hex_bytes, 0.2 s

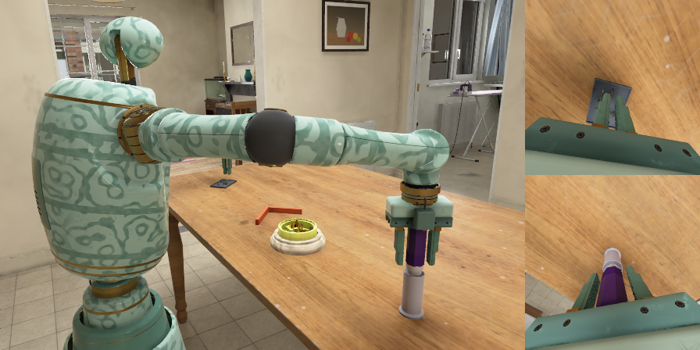R 286 363 683, 0 100 0, 100 0 -8, 49. L -177 435 1696, -1 100 0, 94 1 -34, 11. Base. Camera 486, -1 26 97, 100 4 0

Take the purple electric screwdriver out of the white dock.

7F980282D8008008008ED800800800800800800E74800800800
